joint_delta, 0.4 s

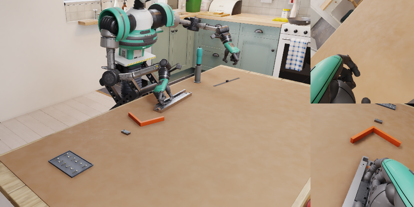R joints 7 9 -29 117 -34 -106 113, 437 -178 15, 40 7 -92, 6 -100 -5, 29, tips 16 16 107, 17 77 108, 6 45 63, -11 43 56, -22 42 51. L joints 38 75 -33 110 69 -57 16, 518 333 142, 0 0 -100, -97 25 0, 29, tips 16 -17 107, 16 -77 108, 7 -44 74, -10 -40 66, -21 -39 60. Torso joints 233. Base. Camera 1334 -1307 658, -60 69 -41, 75 66 1

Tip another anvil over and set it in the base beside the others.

R528487505498505451457492t500506500i500495499m500499512r500497510l501497509 L500499500499500500500501t500500500i500501500m500500500r500500500l500500500 B500500500
